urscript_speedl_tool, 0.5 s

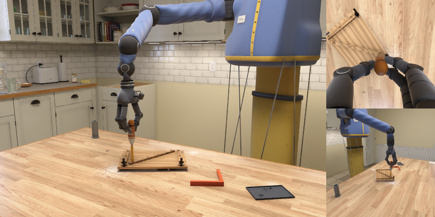R -146 331 1271, 5 100 -8, -63 -3 -78, 17, tips 0 -24 175, 15 19 177, -15 12 176. Base. Camera 523, 0 19 98, 100 0 0

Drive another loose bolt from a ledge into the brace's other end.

speedl(in_tool([0.000, 0.000, 0.001, 0.00, 0.00, 0.00]), a=5)
rq_move(251)
set_thumb([0.000, 0.000, 0.000])
set_index([0.000, 0.000, 0.000])
set_middle([0.000, 0.000, 0.000])
set_base([0.000, 0.000, 0.000])
